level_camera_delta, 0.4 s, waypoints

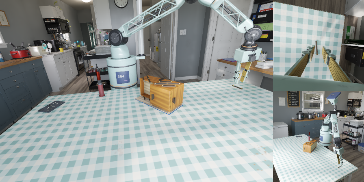R 781 361 957, 12 98 17, 99 -13 5, 36. Base. Camera 430, -2 39 92, 100 6 0

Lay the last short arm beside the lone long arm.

R499518501478478512500 B500500500
